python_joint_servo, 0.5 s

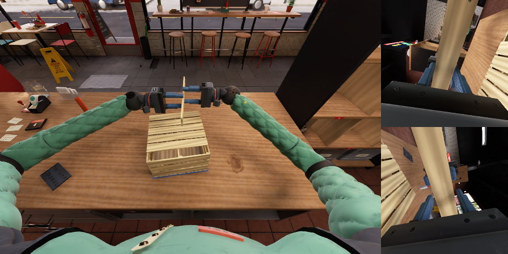R joints 37 37 -42 116 -63 41 -145, 672 24 1144, 1 100 0, 0 0 100, 57. L joints 45 53 -55 122 140 -33 19, 629 43 1145, 0 -100 0, -1 0 -100, 45. Torso joints 765. Base. Head 0 48. Camera 141 1 1521, 66 0 -75, 0 -100 0
right.servo_j([0.649, 0.644, -0.741, 2.021, -1.095, 0.719, -2.523])
right.gripper.move(0.057)
left.servo_j([0.783, 0.920, -0.965, 2.123, 2.443, -0.574, 0.325])
left.gripper.move(0.045)
torso.move(0.765)
base.move(0.000, 0.000, 0.000)
head.move(0.000, 0.838)

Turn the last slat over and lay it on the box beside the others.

right.servo_j([0.650, 0.644, -0.741, 2.021, -1.095, 0.721, -2.521])
right.gripper.move(0.035)
left.gripper.move(0.035)
head.move(0.000, 0.836)
